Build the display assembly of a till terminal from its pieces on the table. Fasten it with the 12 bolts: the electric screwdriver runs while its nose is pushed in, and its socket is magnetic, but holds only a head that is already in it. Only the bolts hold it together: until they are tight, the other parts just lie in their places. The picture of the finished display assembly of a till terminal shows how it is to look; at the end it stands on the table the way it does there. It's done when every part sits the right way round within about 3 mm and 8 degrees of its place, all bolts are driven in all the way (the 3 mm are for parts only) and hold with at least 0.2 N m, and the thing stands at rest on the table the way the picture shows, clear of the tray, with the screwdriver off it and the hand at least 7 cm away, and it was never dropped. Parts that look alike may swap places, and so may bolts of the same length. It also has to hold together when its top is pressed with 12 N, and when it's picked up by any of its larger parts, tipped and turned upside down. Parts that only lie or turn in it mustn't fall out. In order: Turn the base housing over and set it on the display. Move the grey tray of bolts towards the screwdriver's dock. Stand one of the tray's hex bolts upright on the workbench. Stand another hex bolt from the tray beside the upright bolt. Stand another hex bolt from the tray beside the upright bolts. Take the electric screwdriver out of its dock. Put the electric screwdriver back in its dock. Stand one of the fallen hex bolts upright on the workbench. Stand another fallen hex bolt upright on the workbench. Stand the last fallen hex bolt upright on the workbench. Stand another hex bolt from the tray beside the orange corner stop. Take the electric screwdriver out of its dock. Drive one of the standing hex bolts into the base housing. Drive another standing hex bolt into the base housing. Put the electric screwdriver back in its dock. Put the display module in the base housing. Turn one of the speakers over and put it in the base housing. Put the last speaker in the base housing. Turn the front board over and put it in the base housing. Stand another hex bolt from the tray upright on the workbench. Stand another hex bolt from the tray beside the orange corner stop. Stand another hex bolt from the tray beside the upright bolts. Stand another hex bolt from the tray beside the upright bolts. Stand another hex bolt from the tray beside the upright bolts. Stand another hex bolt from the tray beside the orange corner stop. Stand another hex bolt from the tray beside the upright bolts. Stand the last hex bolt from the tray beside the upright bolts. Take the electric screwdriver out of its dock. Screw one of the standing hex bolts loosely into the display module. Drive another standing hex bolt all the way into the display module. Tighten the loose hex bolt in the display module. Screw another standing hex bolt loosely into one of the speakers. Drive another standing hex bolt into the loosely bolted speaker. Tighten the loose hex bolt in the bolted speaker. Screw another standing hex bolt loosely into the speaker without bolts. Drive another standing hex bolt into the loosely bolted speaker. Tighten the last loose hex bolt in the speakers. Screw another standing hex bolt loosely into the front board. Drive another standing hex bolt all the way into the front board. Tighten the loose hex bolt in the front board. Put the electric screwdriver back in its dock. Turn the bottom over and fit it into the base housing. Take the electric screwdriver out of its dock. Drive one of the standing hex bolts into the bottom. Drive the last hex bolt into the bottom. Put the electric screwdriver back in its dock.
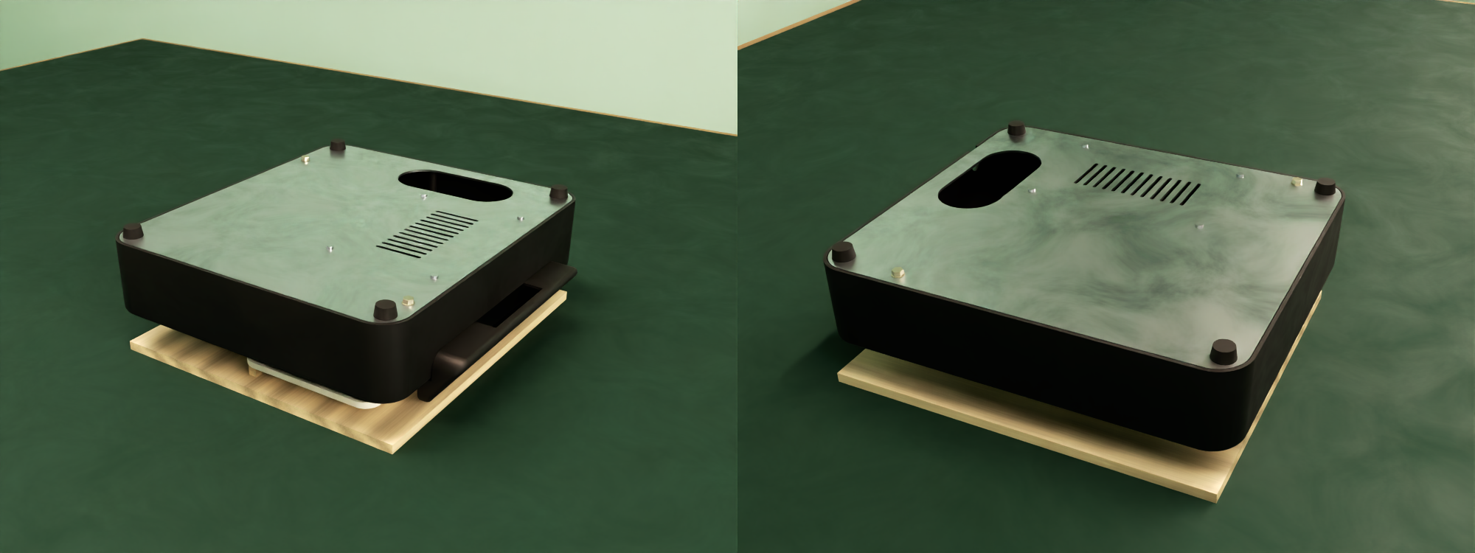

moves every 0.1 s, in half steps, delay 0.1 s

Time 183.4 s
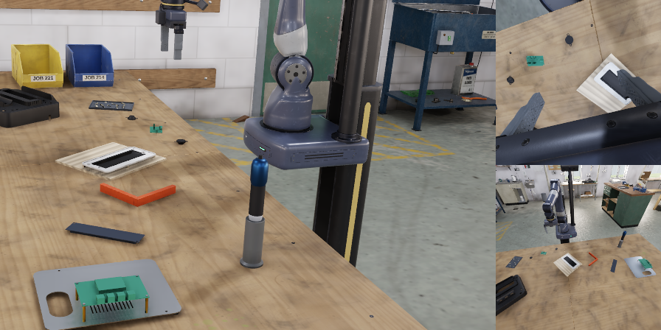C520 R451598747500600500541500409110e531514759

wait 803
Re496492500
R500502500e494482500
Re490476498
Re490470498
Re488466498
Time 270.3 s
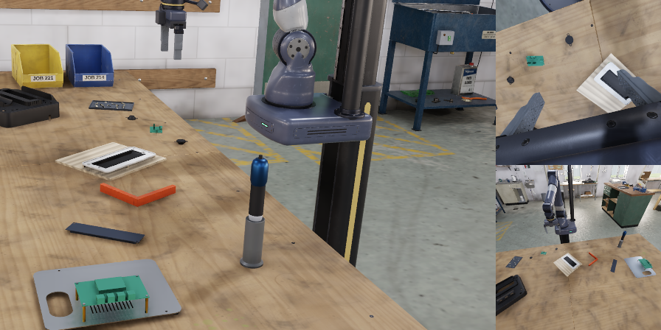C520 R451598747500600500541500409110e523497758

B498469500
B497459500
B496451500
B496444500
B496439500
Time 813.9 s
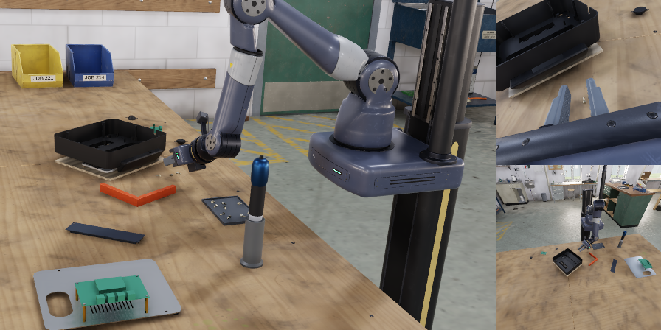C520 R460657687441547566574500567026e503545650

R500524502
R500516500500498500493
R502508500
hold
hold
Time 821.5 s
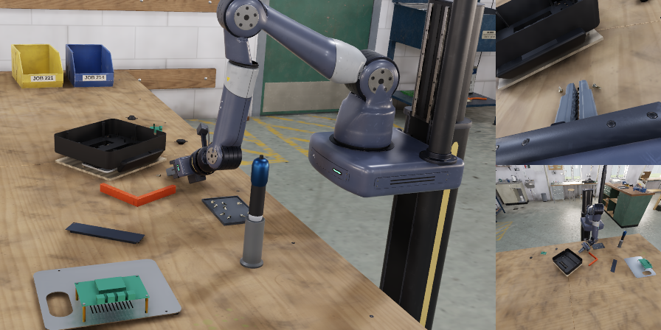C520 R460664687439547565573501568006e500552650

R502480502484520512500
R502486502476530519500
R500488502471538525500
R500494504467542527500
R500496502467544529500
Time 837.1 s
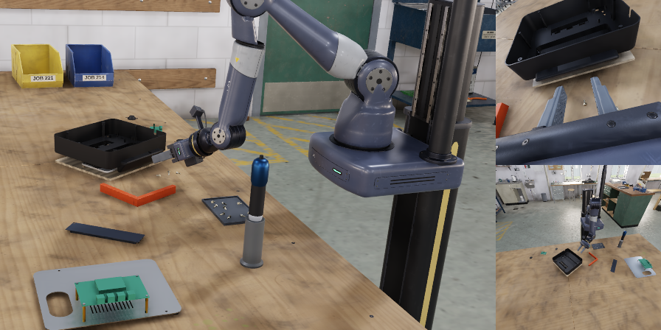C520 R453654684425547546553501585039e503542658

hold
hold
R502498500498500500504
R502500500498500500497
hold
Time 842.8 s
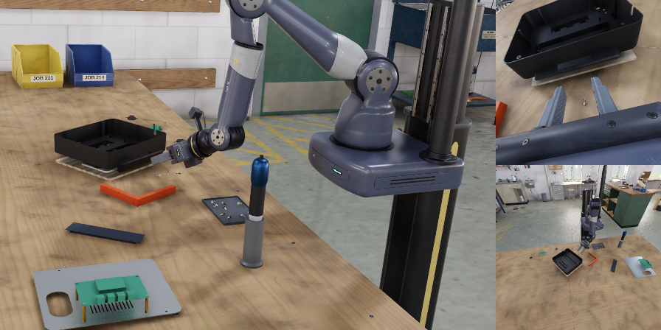C520 R452655684425547546552500585040e503543658

hold
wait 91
R502502502502500502493
R500508502502498502500
R498514500500498500492
R500524498500498500492
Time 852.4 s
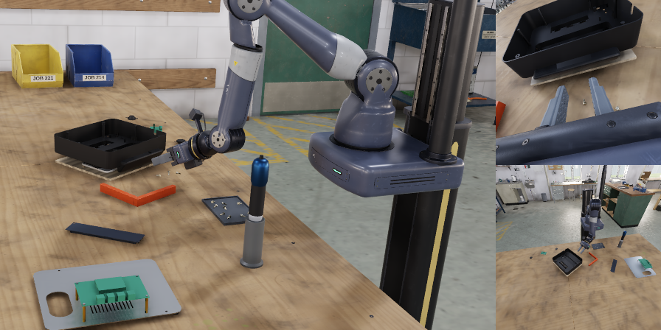C520 R452656684424546546552500585033e502544658

R500526498500498500492
R500522502500498500492
R502514504500500500492
R502506502500500500495
hold
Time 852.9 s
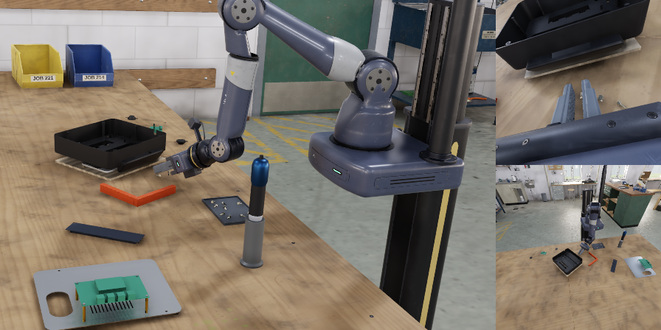C520 R452662684424547545551500586013e499550658

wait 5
R500500500
R502504500
R502508500
R500508500
R500508502
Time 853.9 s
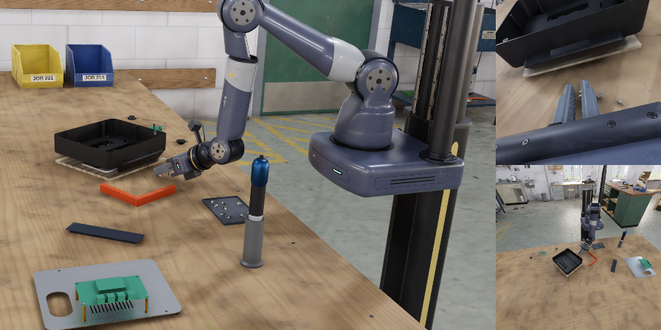C520 R452663684424547545551500586012e499551658

R502506502
R502506502
R502506500
R502506500498500500500
R502498500
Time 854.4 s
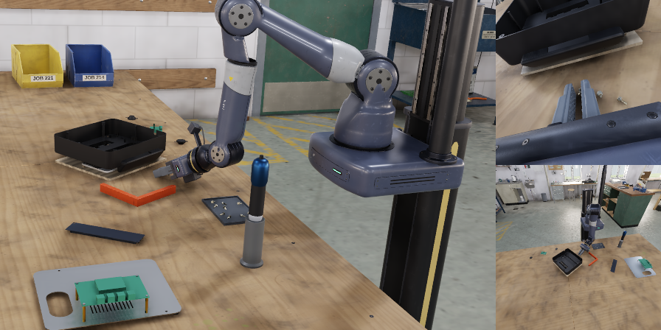C520 R452665684424546545551500586011e498553658

R502500500500500498500
hold
hold
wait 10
R500500502498500500496
hold
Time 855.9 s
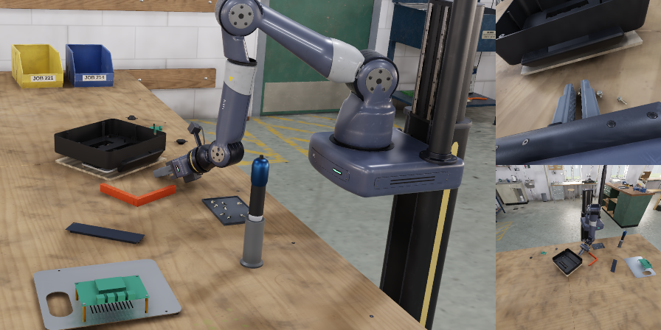C520 R452665684424546545551500586011e498553658

R500500500500500500496
R500500500500500500497
hold
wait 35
R500498500
R502494500
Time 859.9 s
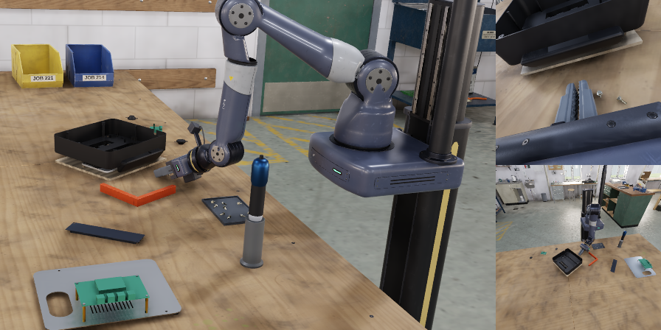C520 R452665684424547545551500586006e498553658

R502488500
R502482502496506504500
R500478502490514506500
R500478502482524510500
R500484504474534515500
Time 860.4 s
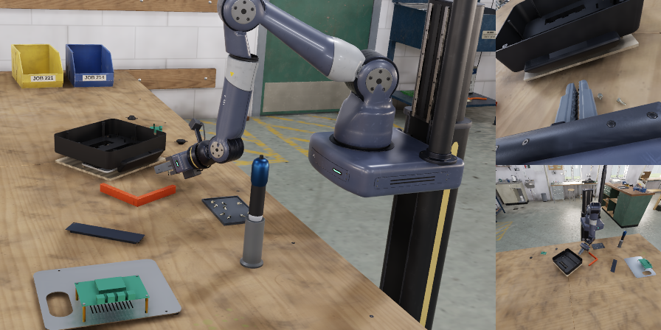C520 R452661684425547547555505583006e499550657

R502490506470540519500
R502494506465544523500
R502496504463546523500
R502496502465548523500
R502496504465546525500
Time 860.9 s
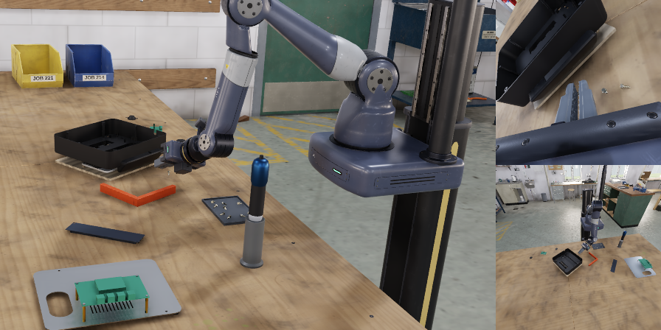C520 R452659685437550559577538551006e502546653

R504498504465546525500
R504498504465546525500
R502498502467546525500
R504498504467546525500
R504498502467546525500
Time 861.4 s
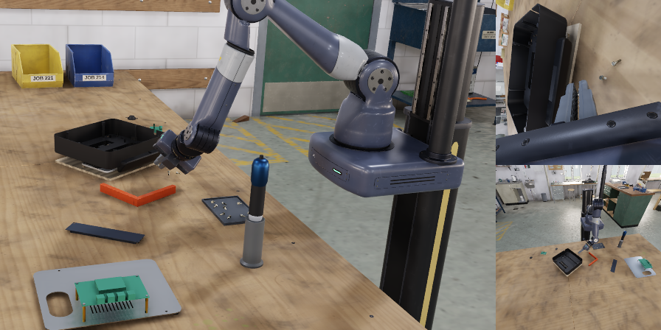C520 R453659686452557567576565498006e503544652

R502498502467548525500
R502498500467548525500
R502498500467548525500
R502500500469548523500
R500500500469548523500
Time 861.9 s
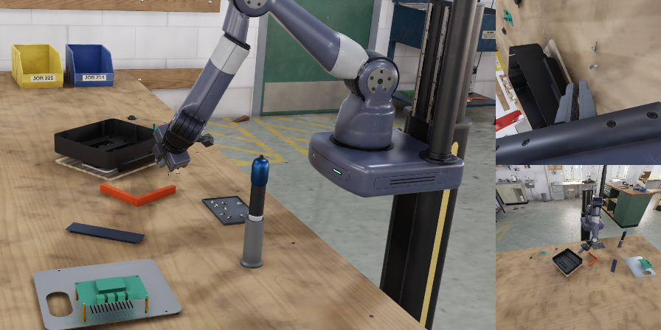C520 R453659686466567566549573452006e505541655

R502500498469548523500
R502498498471548523500
R502498500471550523500
R502498500471552523500
R502500498471550521500
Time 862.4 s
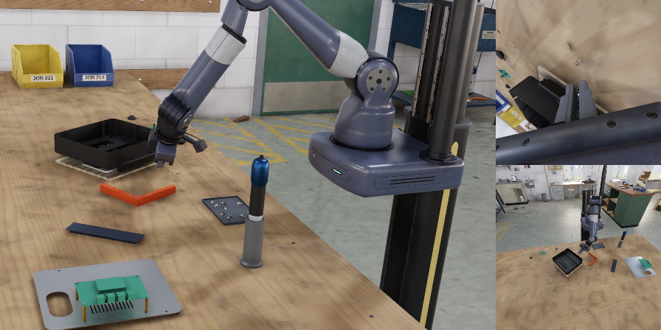C520 R453659685478579558502560420006e505538659

R502500496471552521500
R502498496472552519500
R502498498472552519500
R500498498474554519500
R500500496474554517500
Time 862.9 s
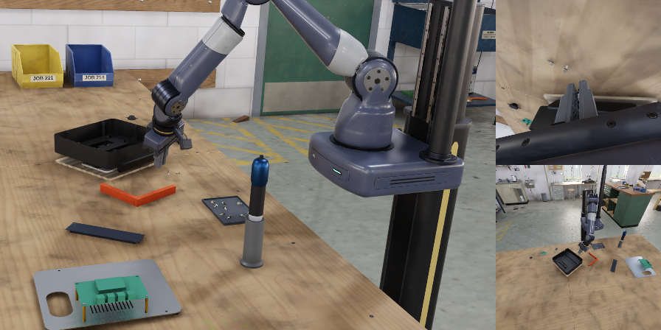C520 R453659684487590542446529421006e506535665

R500500494474552515500
R500502498476550513500
R498506498480544512500
R498516498486530508500
R500522500492518506500
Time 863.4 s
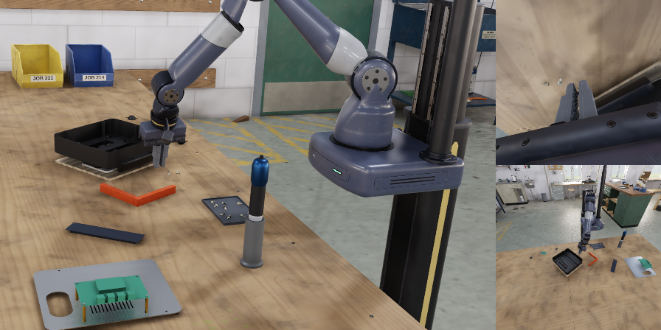C520 R453659683491596527414506450006e507534670

R502522500496508504500
R502516500
R502508500500500500500
hold
R502500500
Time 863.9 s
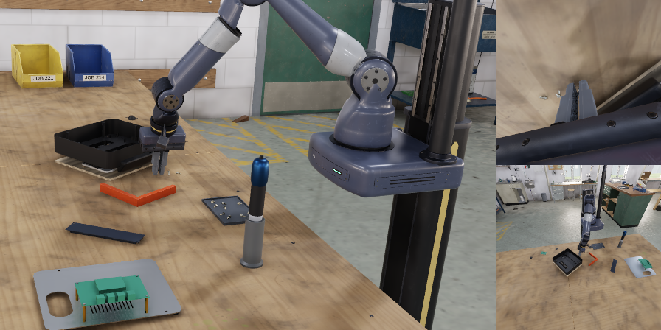C520 R452665683490597523408500461006e505537671

hold
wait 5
R502502500
R502504500
R500504500
R500504500
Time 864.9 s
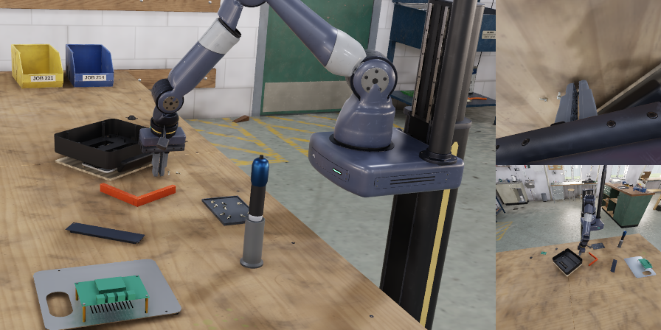C520 R452666683490597523408500461006e504538671

R502504500
R500504500
R502498500
hold
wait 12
R500500502500500500505
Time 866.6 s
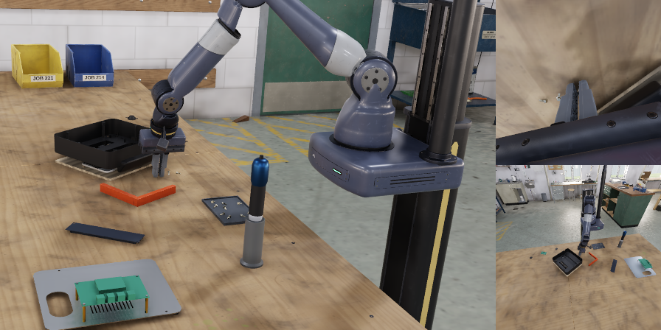C520 R452666683490597523408500461006e504538671

hold
hold
R502498500
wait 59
R502496500
R502490500
R502484500500498500504
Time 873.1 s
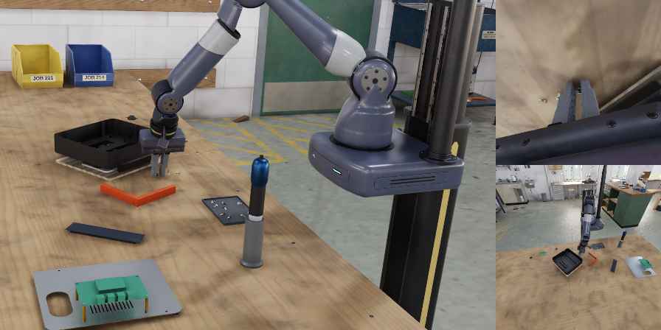C520 R452666683490597523408500461011e504538671

R502478502498492498500
R506474504498482494500
R512476508498468490500
R516482512496458486504
R520484514496448484500
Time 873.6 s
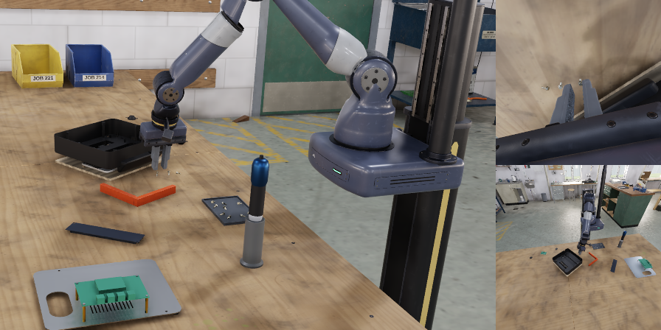C520 R453661683491597521413502451015e507534672

R522486513494442484504
R522488513492442486500
R520490514492440488505
R520490514492440490500
R522490513490440490503
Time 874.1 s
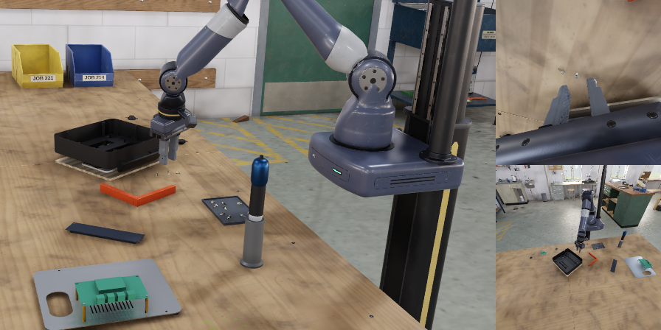C520 R459657687496599512454509412028e510530677

R522490511490440492500
R518494510490444494500
R514500510492456496500
R512504506494468498500
R508506502496482498500
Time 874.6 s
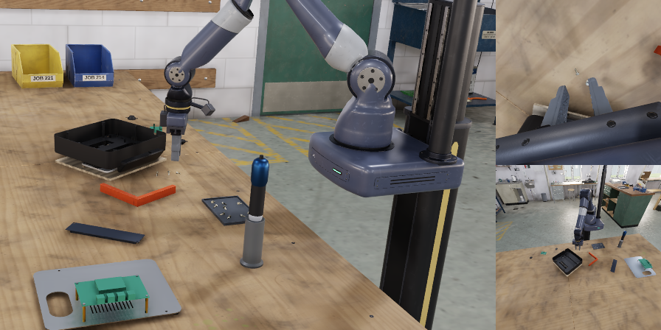C520 R463656690500600502505502400031e512528682

R504506502498494500506
hold
R502500500500500500500
R502500500500500500496
hold
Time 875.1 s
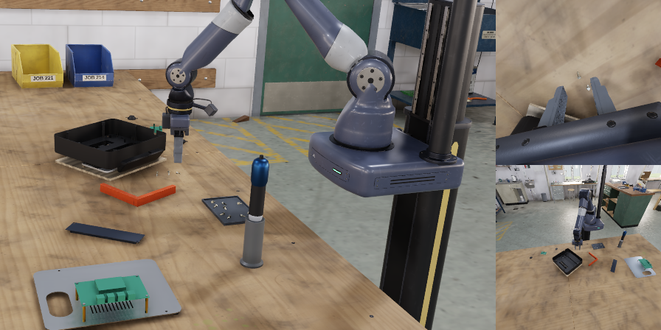C520 R464657691500600500513500401037e512529683

hold
hold
hold
hold
R500498500
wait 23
R502500500500500500503
R502502498
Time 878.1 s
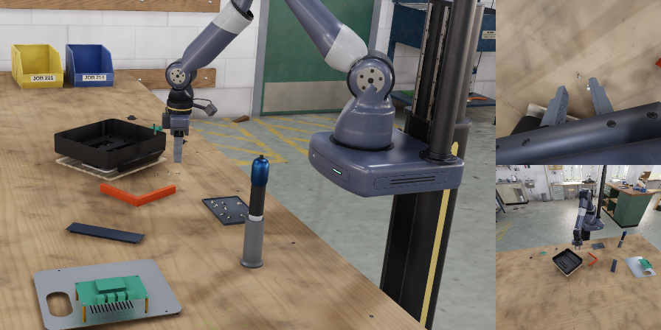C520 R464657691500600500513500401033e512529683

R500508498500500500486
R500514498500502500500
R500520498500502500481
R502524500500502500500
R502526502500504500495
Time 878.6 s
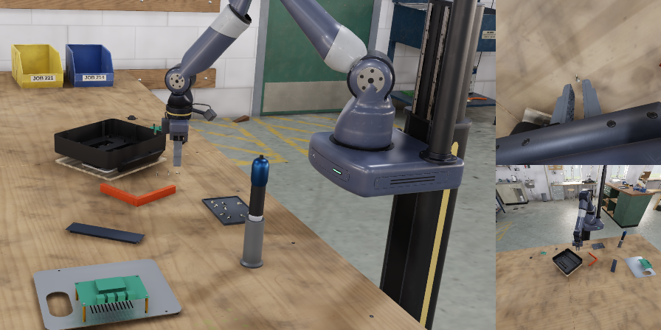C520 R464661690500600500512500401014e510531683

R502518502
R502510500
hold
hold
hold
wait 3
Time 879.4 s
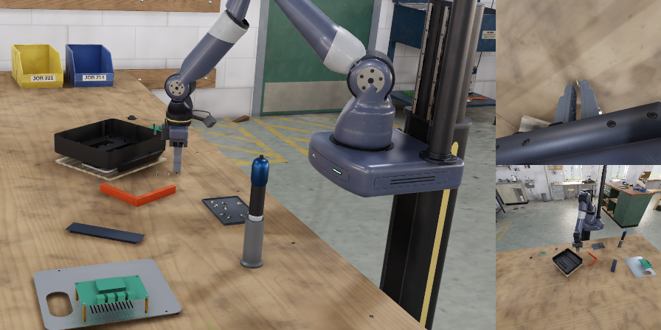C520 R464665691500600500510500401010e508534684

hold
hold
R502500500
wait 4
R500500500
R500506500
R502508500
R502506500
R502504500
R502504500
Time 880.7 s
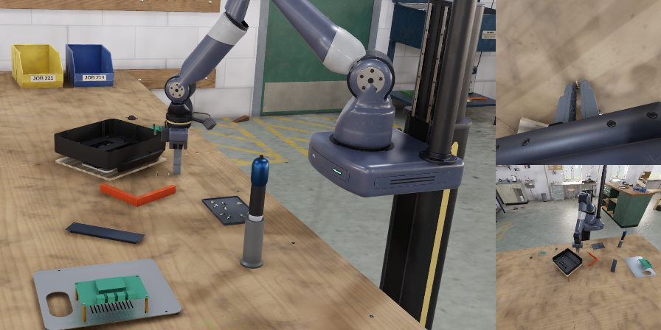C520 R464666691500600500510500401010e507535684

R502504500
R502504500
R502504500
R502498500
R500498500
hold
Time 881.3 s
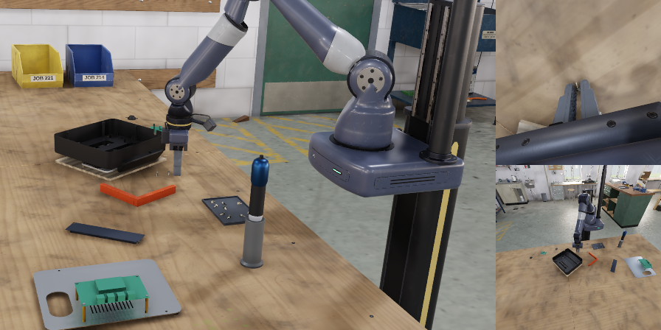C520 R464667691500600500510500401010e507536684

R502500500
hold
hold
hold
hold
hold
hold
R500498500
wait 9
R502498500500500500497
hold
hold
